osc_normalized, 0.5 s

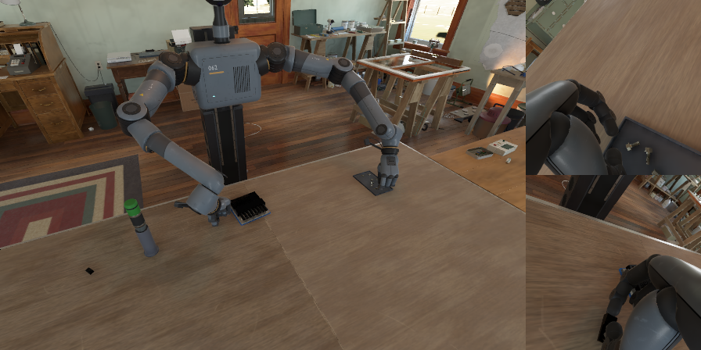R 512 -196 24, 0 0 -100, -79 62 0, 0, tips 17 33 108, 25 55 109, 6 45 64, -14 43 57. L 595 480 24, 0 -1 -100, -87 49 0, 5, tips 17 -31 108, 25 -61 109, 6 -44 75, -13 -40 67. Base. Camera 1181 -288 722, -74 30 -60, 38 92 -2

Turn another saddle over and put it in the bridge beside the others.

[0.002, 0.000, 0.019, 0.000, 0.000, 0.000, 1.00, 0.000, 0.000, 0.000, 0.006, -0.001, 0.006, 0.000, 0.000, 0.000, 0.000, 0.000, 0.000, 0.000, 0.000, 0.000, 0.000, 0.000, 0.000, 0.91, 0.000, 0.000, 0.000, 0.000, 0.000, 0.000, 0.000, 0.000, 0.000, 0.000, 0.000, 0.000, 0.000, 0.000, 0.000]
